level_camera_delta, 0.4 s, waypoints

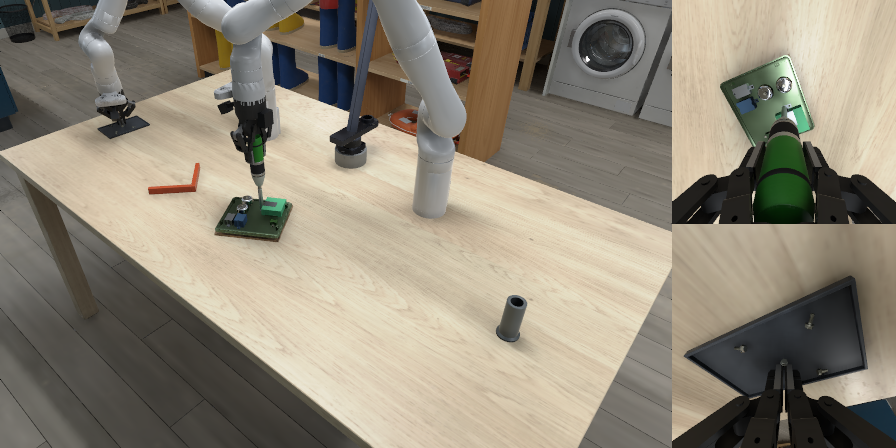R -748 801 1651, -11 93 35, -95 0 -30, 2. L -201 637 1135, 0 100 -1, 53 1 85, 39. Camera 831, 0 61 80, 100 0 0

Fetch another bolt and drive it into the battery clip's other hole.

R500500500500500500498 L501500499501500500490
